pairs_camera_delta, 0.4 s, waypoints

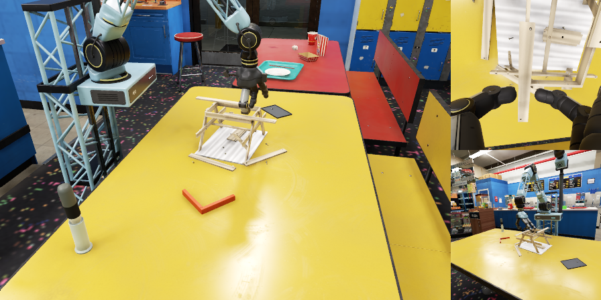R 94 -158 1353, 3 85 53, 37 -50 78, 28, tips 0 -27 158, 30 125 157, 0 24 160, -30 124 157. Base. Camera 729, -1 -87 -49

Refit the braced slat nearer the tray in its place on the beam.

position x=+0 y=+30 z=+17 rotation rx=+0.1 ry=+0.0 rz=+0.2 grip=-1 thumb thumb_x=+0 thumb_y=+0 thumb_z=+0 index index_x=+0 index_y=+0 index_z=+0 middle middle_x=+0 middle_y=+0 middle_z=+0 ring ring_x=+0 ring_y=+0 ring_z=+0 | base forward=+0 left=+0 turn_left=+0.0
